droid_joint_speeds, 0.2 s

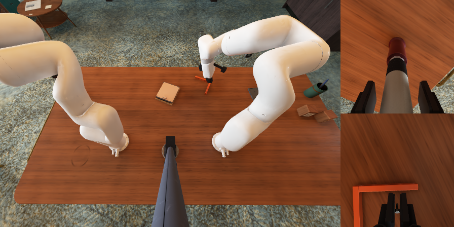R joints 32 10 -17 123 -15 65 139, 469 -272 121, -20 -34 -92, -90 44 3, 6. L joints 12 17 -59 110 17 62 -22, 437 674 197, 0 0 -100, -53 85 0, 52. Camera -100 0 786, 42 0 -91, 0 -100 0

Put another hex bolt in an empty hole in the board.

[0.18, -0.26, 0.21, 0.25, 0.27, -0.25, 0.22, 1.00, 0.00, 0.00, 0.00, 0.00, 0.00, 0.00, 0.00, 0.43]
